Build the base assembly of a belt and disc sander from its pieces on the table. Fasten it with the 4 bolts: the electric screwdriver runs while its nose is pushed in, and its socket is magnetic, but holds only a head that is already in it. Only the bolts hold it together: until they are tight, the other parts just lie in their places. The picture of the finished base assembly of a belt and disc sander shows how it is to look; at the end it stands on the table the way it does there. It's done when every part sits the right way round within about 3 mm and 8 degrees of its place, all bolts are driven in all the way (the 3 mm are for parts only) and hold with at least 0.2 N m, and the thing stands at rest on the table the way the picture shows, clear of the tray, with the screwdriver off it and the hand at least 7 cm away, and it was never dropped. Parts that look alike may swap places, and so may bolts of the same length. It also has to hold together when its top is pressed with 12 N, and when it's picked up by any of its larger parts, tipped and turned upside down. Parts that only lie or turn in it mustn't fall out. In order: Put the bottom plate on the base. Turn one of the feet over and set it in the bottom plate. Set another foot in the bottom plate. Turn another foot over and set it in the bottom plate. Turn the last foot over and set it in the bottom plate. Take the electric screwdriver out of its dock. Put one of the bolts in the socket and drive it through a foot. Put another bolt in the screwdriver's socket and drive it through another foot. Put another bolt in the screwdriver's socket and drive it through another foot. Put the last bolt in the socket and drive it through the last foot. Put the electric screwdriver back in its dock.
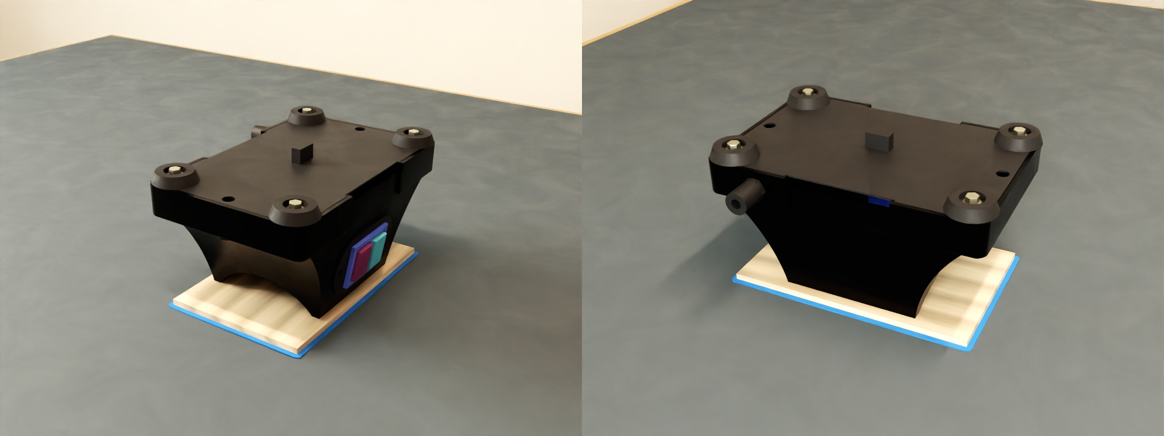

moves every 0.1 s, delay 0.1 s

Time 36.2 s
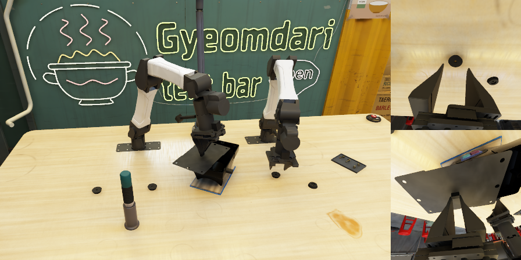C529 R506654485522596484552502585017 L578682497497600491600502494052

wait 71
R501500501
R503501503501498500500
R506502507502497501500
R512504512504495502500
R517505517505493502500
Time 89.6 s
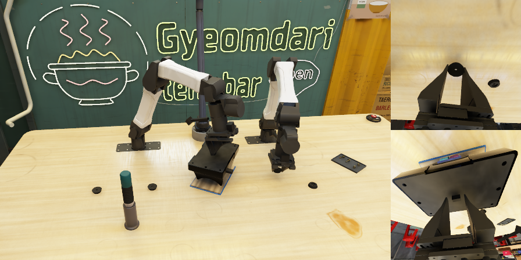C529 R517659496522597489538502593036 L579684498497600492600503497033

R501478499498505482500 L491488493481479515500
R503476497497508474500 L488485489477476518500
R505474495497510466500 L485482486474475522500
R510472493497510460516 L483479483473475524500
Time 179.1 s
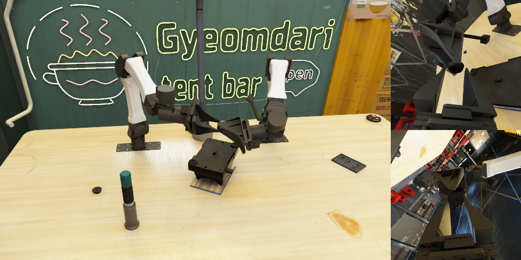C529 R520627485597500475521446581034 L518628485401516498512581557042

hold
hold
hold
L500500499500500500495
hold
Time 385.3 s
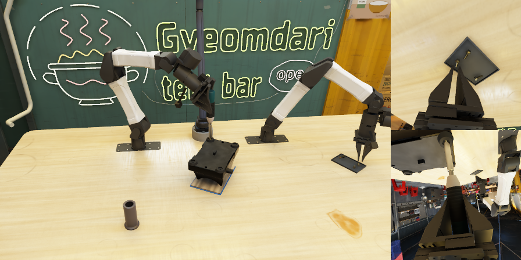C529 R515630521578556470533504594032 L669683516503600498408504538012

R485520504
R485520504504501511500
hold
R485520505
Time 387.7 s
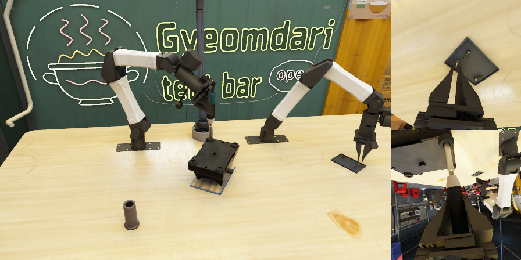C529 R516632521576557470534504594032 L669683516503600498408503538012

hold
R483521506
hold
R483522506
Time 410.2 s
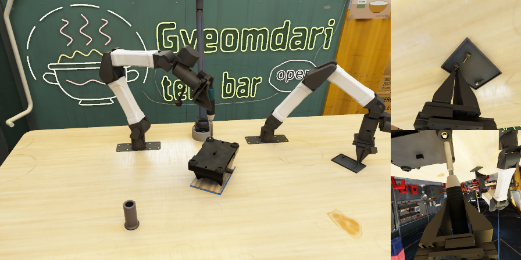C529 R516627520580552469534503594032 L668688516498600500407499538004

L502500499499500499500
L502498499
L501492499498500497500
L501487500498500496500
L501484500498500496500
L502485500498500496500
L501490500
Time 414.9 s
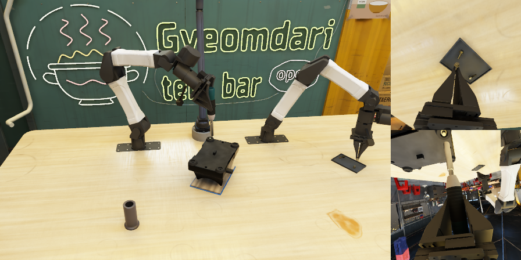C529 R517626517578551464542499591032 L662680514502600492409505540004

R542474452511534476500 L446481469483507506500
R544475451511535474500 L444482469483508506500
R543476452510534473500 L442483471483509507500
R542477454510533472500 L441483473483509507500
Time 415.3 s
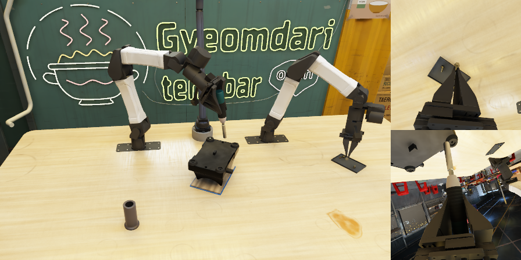C529 R528624506571547448566483573032 L646675506496598479412507547004

R540478457508531472500 L440484475484510507500
R538479459507529472500 L439484476484511508500
R533481463506525474500 L438484478485511508500
R528481468504521476500 L438484480485512509500
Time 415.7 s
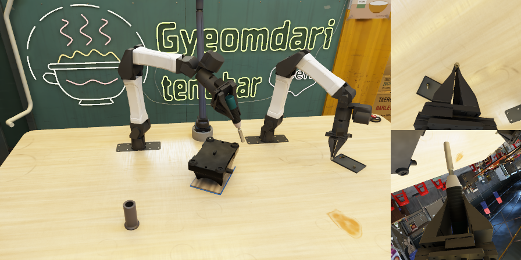C529 R538624496562542434578465551032 L627671500487594467418508557004

R522480475502516480500 L437484482485513509500
R518480482500512483500 L437484483486514510500
R513480487 L437484485486515511500
L437483487486515512500
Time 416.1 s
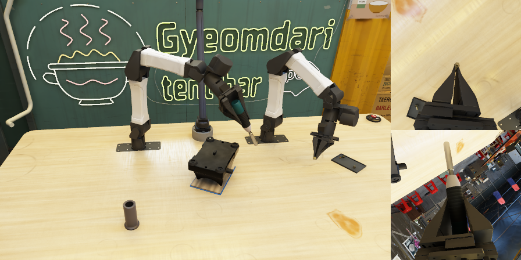C529 R543624490557540428580455539032 L610669496476588460426509566004

L436483490487516512500
L435482492488517513500
L434480494489518514500
L435480497490518515500
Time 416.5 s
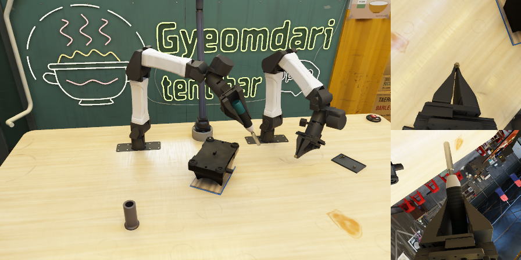C529 R543623489556538427580453537032 L589665493458580457439510579004

L436480499491518516500
L440480500492518516500
L448481500493516515500
L458482500494514512500
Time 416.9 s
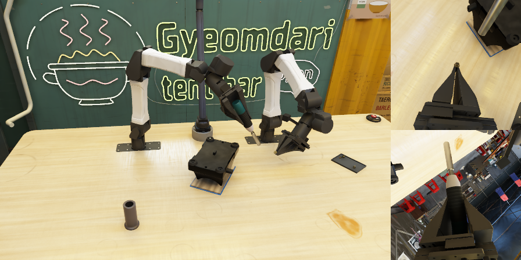C529 R543623489556538427580453537032 L572661493442572461453510588004

L470486500495510509500
L480488500496507506500
hold
hold
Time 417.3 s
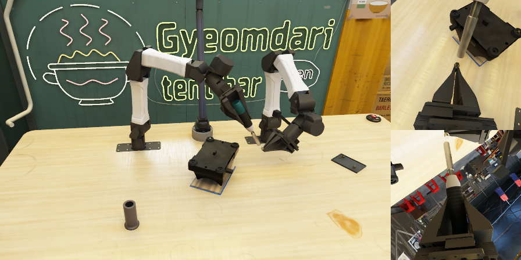C529 R543623489556538427580453537032 L560657494431564467465510593004

hold
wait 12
R506483495498502492500
hold
hold
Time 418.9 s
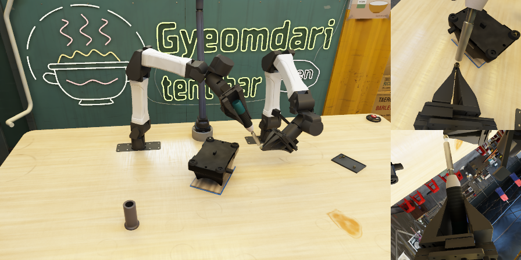C529 R543623489556538427580453537032 L560657493430563467465511593004

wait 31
L499497498
L499496498499500501500
hold
L498494498498501500500
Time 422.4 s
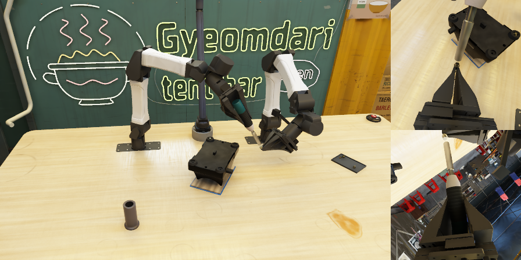C529 R543623489556538426580452537032 L560656493430563467466511593004

L498494499497501500500
L498494499
L498495499
R506486496
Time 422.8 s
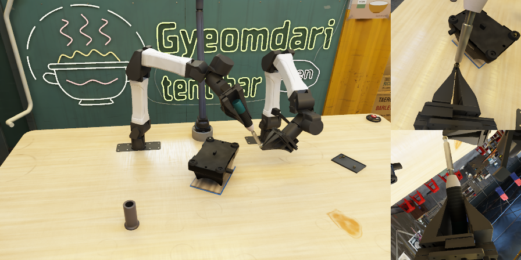C529 R543623489556538426580452537032 L559655493430563466466513593004

L499496498
L500497498499500500500
hold
hold
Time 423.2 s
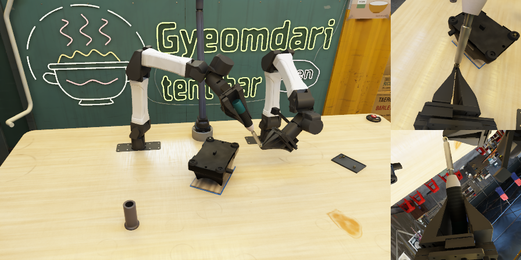C529 R544623489556538427580452537032 L559655493430563466467513593004

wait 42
L499498500
L499497500
L498496500
L498496500
R506490497499501494500 L496492500499500502500
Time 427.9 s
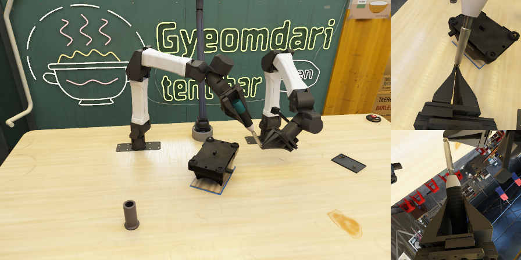C529 R544623489556538427580452537032 L559654493430563466467514593004

R506498501501499497500 L494486500497501506500
R505506504503497500500 L492480500496502509500
R505514508505496503500 L489473500494504513500
R504518510506495504500 L488470500493505515500
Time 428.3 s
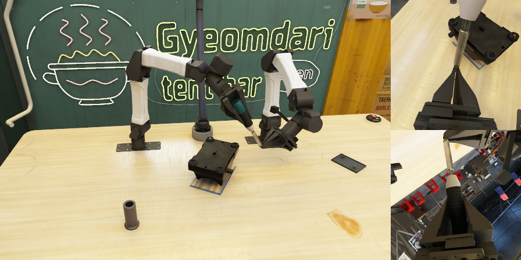C529 R544623489557538427580452537032 L559654493430563465467515593004

L487470500
hold
hold
R501510506503497502500 L491478500494504511500
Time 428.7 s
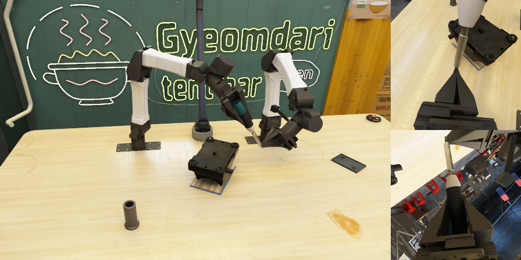C529 R544624490557539428580452537032 L558652493429561466467514593000

R502502502501499499500 L494485500496502508500
R503493498499501496500 L497493500498501504500
R503484494497502494500 L500500500500500500500
R504481493497503493500 L501503501500500499500
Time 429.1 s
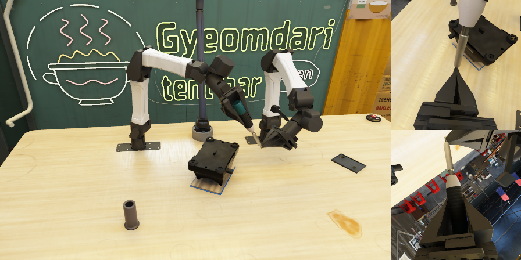C529 R544624489557539428580452537032 L558653493430562465467514593001

hold
R505482495497502493500
L500502501500500499500
hold
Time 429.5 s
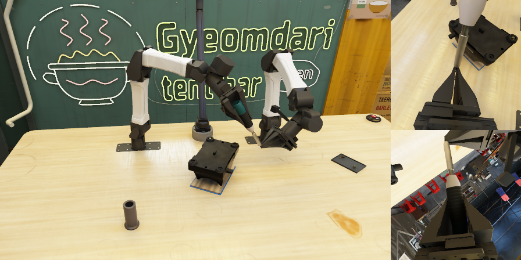C529 R544623489556539427580452536032 L558653493430562465466514593004

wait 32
L501502501501500499514
L501502501501500499512
hold
hold
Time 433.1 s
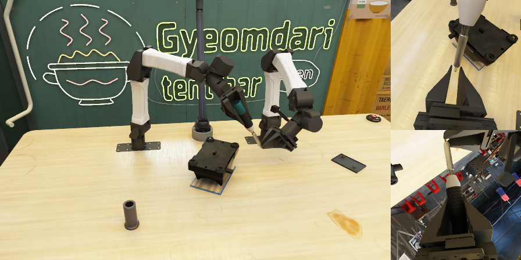C529 R544623489556539427580452536032 L559653493430562465466514593016

hold
hold
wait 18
L502500501499500499500
L506497502497498498500
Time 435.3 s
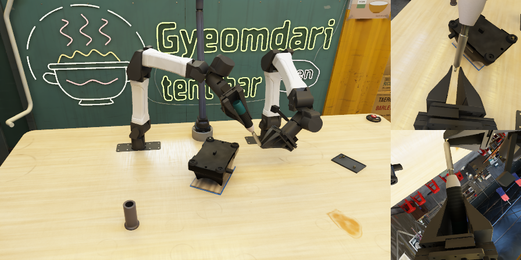C529 R544623489556539427580452536032 L559653493430562465466514593016

R505483494496501493500 L511494504495496498500
R503482491495499496500 L516492505494493497500
R500482487493496500500 L524494505494490495500
R493481479491491506500 L537499503495486491500
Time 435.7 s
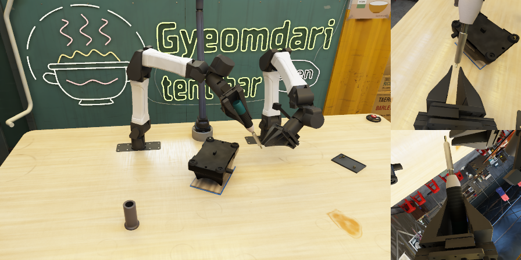C529 R543623487556538427580453537031 L563651494433561458460519590016

R485483474489486513500 L549505501498482487500
R477488471488483519500 L558511501502480484500
R471494473487479523500 L562516501506480483503
R468498476487477524500 L562520501510481484500
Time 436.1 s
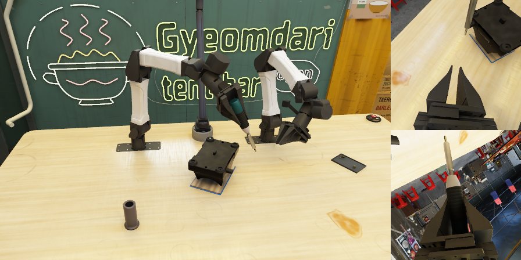C529 R537619478558539429581468548031 L579651494451567444445526580019

R467501479488476524500 L562522502512483485496
R468499483488476523500 L563525504514484487500
R473496487489476519500 L564526506516485488500
R480496493491479515500 L564526507517486489500
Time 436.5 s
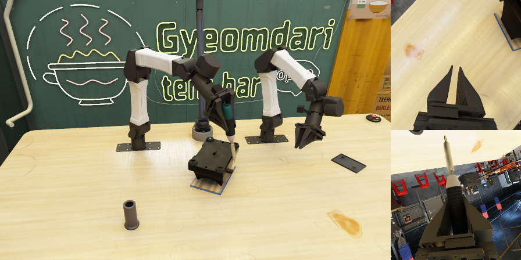C529 R526622471560548436576491564031 L598657493469578445434524571015

R487495497493483511500 L562526509517488489500
R494494500 L560526511518489490500
R498493500 L559526514518490491500
L559527516518491492500
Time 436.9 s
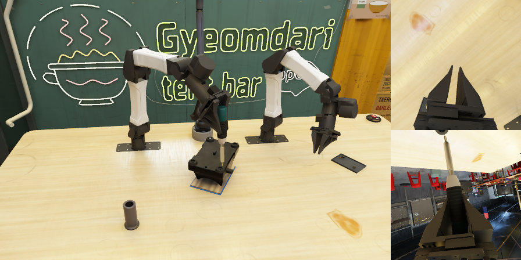C529 R522623470562552441569501573031 L614662495482586453427520565015

L560527518519492492500
L560528520519493492500
L560528522519494492500
L559528525519495493500
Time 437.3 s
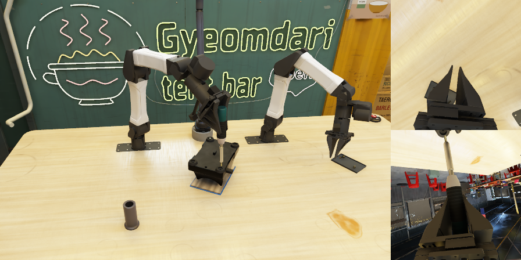C529 R521623470562553442567502574032 L635670499492594468421514560015

L558527527519495493500
L555526528520496494500
L550524528519498494500
L543522527518499495500
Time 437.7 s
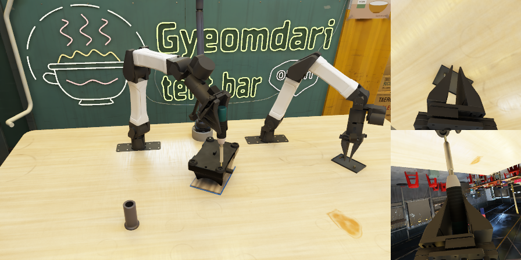C529 R522623470562553443567502574032 L650677504499598481418510557015

L534518525516500495500
L524513520513501497500
L515509515510501498500
L508505510
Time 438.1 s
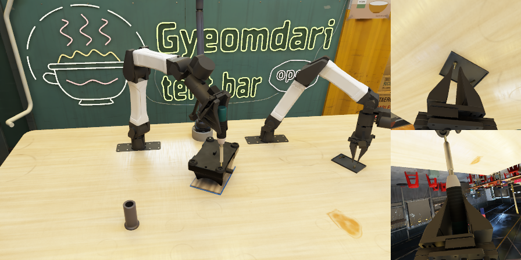C529 R521623470562553443567502574032 L662682511504600495417506556015

hold
L500502505
hold
hold
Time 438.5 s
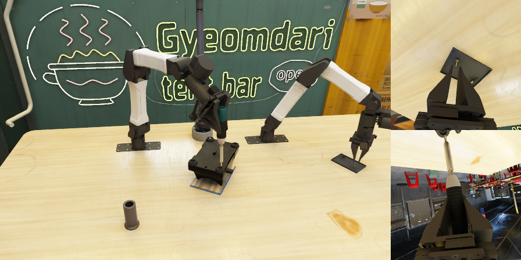C529 R521623470562553443567502574032 L663682512504600498418505556015

hold
hold
hold
hold
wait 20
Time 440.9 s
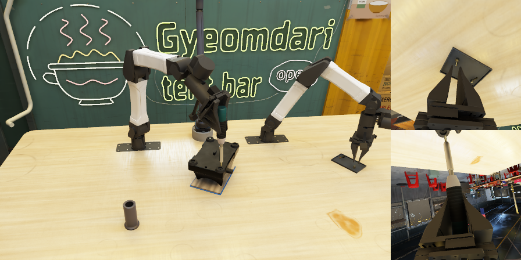C529 R521623470562553443567502574032 L663682512504600498418505556015

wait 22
R503491497
R503493496
R503495494497500498500
R504497493
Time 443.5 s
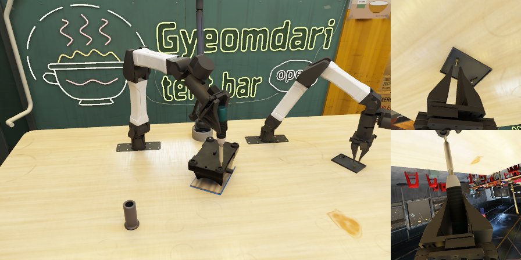C529 R521624470562553443567502574031 L663682512504600498418505556015

R505498493498501498500
R504499493
hold
hold
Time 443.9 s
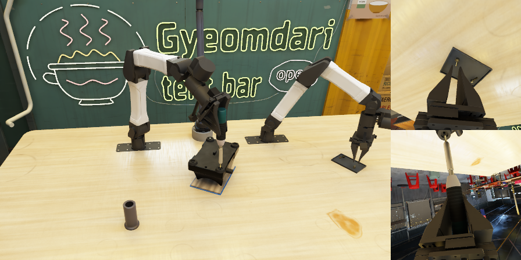C529 R521625469561555443567502574031 L663682512504600498418505556015

R504493495497500497500
R505492495
hold
hold
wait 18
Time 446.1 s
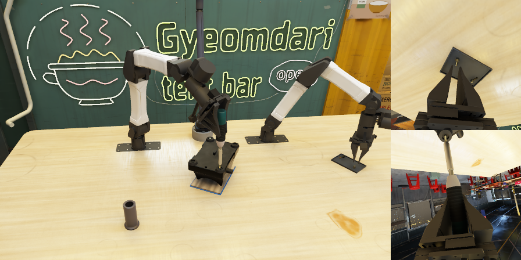C529 R521626469561555443567502574031 L663682512504600498418504556015

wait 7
R506492495
hold
R507492494
R507491494
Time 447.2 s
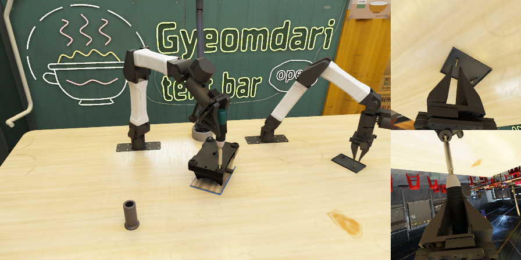C529 R521626469561555443567502574031 L663682512504600498418504556015

R508491494
hold
R507491494
R507491493
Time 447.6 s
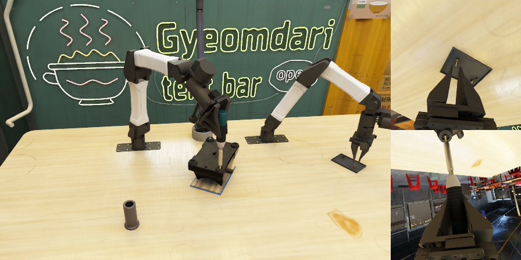C529 R522627469561556443567502574031 L663682512504600498418504556015

R507491493
R507491492
R507491492
hold
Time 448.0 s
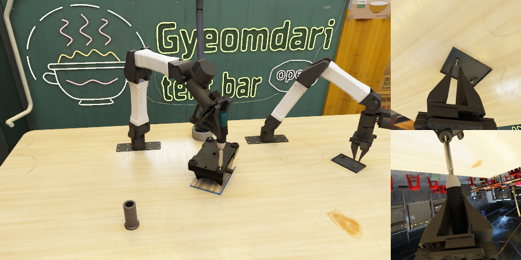C529 R522627469561556444567502574031 L663682512504600498418504556015

R507491493
hold
hold
hold
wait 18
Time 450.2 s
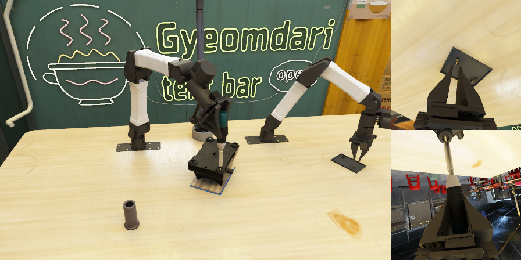C529 R522627469561556444567502574031 L663682512504600498418504556015

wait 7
R507490494
R506489495
R505488496
R504488497
hold
R504489496
R505489494
R506490493
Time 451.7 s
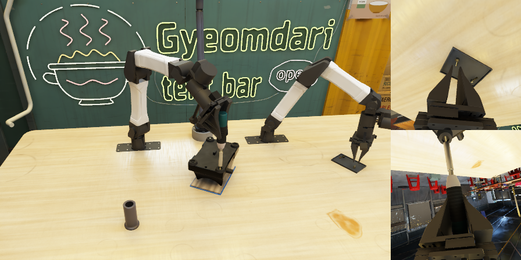C529 R522628469561556444567502574031 L663682512504600498418504556015

R507490492
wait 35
R506488493
R505487494
R505486495
hold
hold
R506487495
R507488495
R507489494
R507490493
R506491492
hold
R506491492
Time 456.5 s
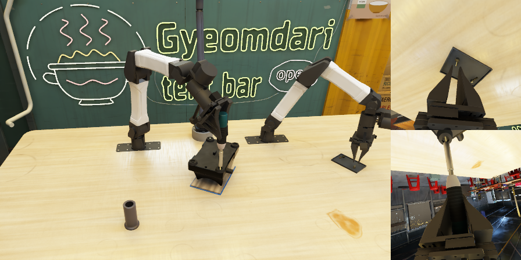C529 R522628469561556444567502574031 L663683512504600498418504556015

hold
hold
hold
hold
hold
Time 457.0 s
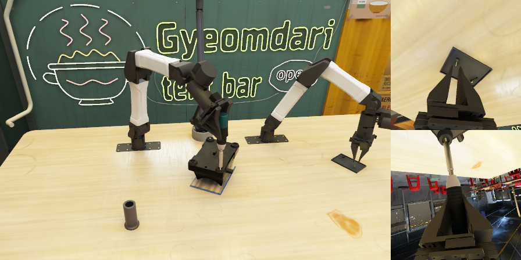C529 R522629469560556444567502574031 L663683512504600498418504556015

hold
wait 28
R507487494495500495500
R508487494494500494500
R507488495
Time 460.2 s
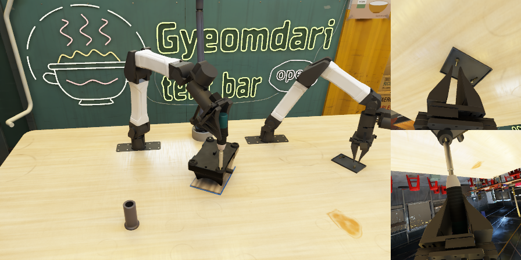C529 R522629469561556444567502574031 L663683512504600498418504556015

R507488495
R506487495495501495500
R505490495496501496500
R501498499499501499500
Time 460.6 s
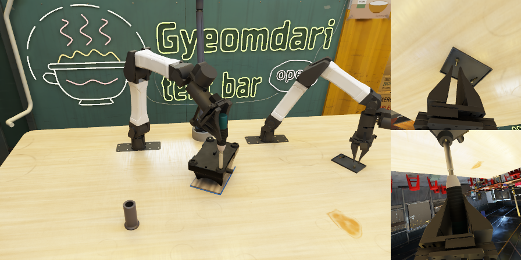C529 R523629469561556444567502574031 L663683512504600498418504556015

R497507503503501503500
R492516508506501506500
R488522511508501509500
R487523511
R487523511508501509500
hold
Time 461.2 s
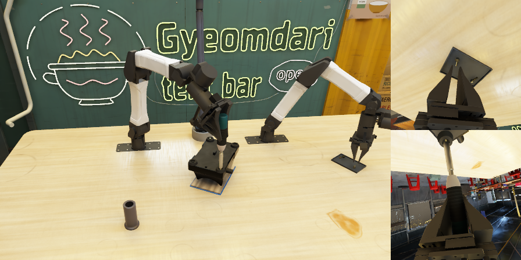C529 R522631470560557444567502574031 L663683512504600498418504556015

R488521510
hold
hold
R488522510
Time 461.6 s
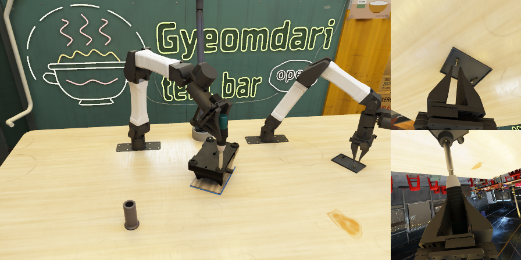C529 R522631470560557444567503574031 L663683512504600498418504556015

hold
hold
R488521510508501509500
hold
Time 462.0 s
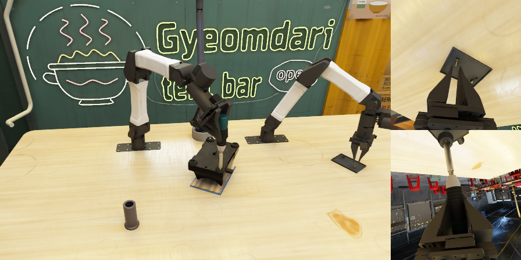C529 R522631470560557444567503574031 L663683512504600498418504556015

R488522510
R487522511
R487522511
hold
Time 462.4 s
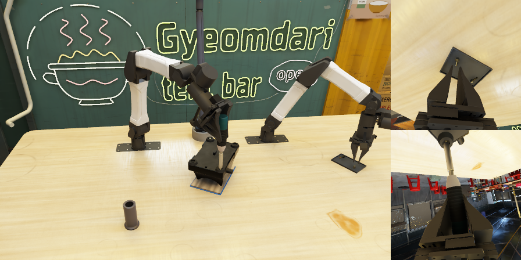C529 R523631470560558444567502574031 L663683512504600498418504556015

R487522511508500509500
hold
R487523511
R487523511
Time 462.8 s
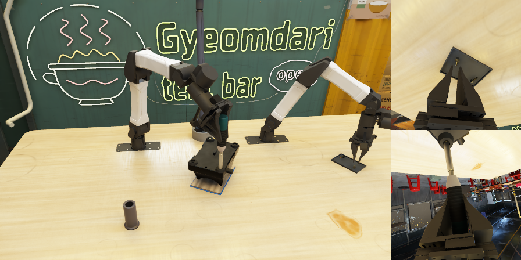C529 R522631470560558444567502574031 L663683512504600498418504556015

hold
R487523511
R487523511
R487523511509500509500
